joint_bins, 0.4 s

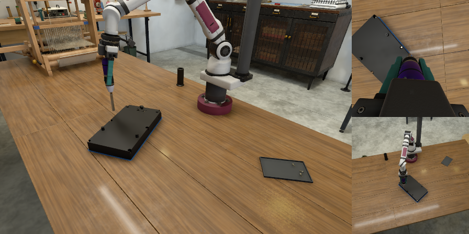R joints 24 30 86 -13 61 -27, 453 -187 203, 21 -4 -98, -24 -97 -1, 34. Camera 803 615 538, -57 -64 -52, -75 66 1

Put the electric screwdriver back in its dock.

163 101 160 129 121 140 1
